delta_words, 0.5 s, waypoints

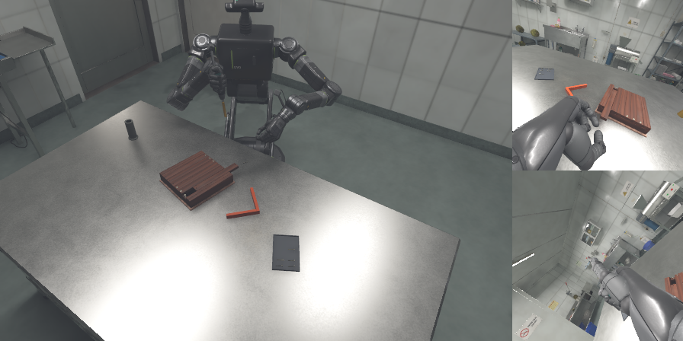R -96 660 1244, 80 -16 -58, -59 -6 -80, 0, tips 65 95 80, 22 45 72, 5 44 72, -11 41 71, -29 46 72. L 6 916 1209, -77 63 9, 13 1 99, 0, tips 18 -35 106, 19 -58 108, 7 -43 74, -10 -41 65, -22 -39 60. Base. Camera 1059, 0 68 73, 100 -1 0

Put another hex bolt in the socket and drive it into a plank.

R left 85 down 19 near 2 tipaway 3 cw 16 tipleft 2t499500500i501501498m500501497r500501498l500500499 L left 14 down 15 near 7 tipnear 1 ccw 4 tipright 21 close 1t500499500i500500500m500499499r500500500l500500500 B500500500
